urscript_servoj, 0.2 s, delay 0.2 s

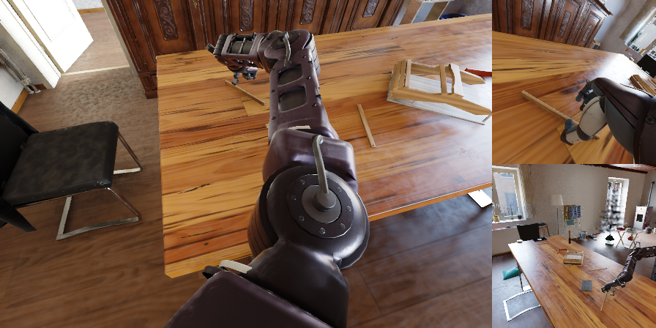R joints 98 74 -123 53 62 -60 107, 410 -705 70, 21 -13 -97, -31 -95 6, 24, tips 13 14 91, 13 65 91, 6 37 62, -8 33 55, -18 33 50. Torso joints 562. Base. Head -64 53. Camera 83 -70 515, 26 -54 -80, -90 -44 0
servoj([1.7054, 1.2998, -2.1518, 0.9268, 1.0819, -1.0548, 1.8711])
rq_move(180)
set_thumb([0.013, 0.014, 0.091])
set_index([0.013, 0.065, 0.091])
set_middle([0.006, 0.037, 0.062])
set_ring([-0.008, 0.033, 0.055])
set_little([-0.018, 0.033, 0.050])
set_torso([0.562])
set_base([0.000, 0.000, 0.0000])
set_head([-1.1155, 0.9264])

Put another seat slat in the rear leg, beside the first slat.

servoj([1.6454, 1.2819, -2.1553, 0.9095, 1.0904, -1.0098, 1.9126])
rq_move(198)
set_thumb([0.013, 0.015, 0.091])
set_index([0.014, 0.064, 0.092])
set_middle([0.006, 0.037, 0.063])
set_ring([-0.008, 0.034, 0.056])
set_base([0.000, 0.000, -0.0005])
